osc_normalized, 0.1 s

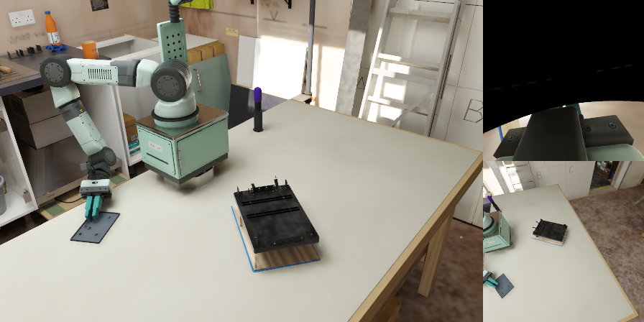R -35 -389 21, 63 -67 -40, 73 68 0, 12. Camera 1074 -875 838, -59 64 -50, 75 66 -3

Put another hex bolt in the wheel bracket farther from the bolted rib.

[0.000, 0.000, 0.000, 0.000, 0.000, 0.000, 0.75]
